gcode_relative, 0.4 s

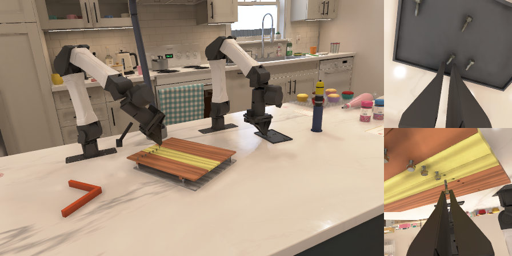R 258 -66 68, -2 69 -73, -100 -3 0, 6. L 286 404 20, -1 -5 -100, 100 3 -1, 10. Camera 1169 -317 412, -88 38 -30, 41 91 -7

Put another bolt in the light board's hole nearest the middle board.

T1 G91 G1 X0.0 Y-0.8 Z-4.3 A0.0 B0.0 C0.0 S4.4
T2 G91 G1 X0.7 Y0.4 Z-4.5
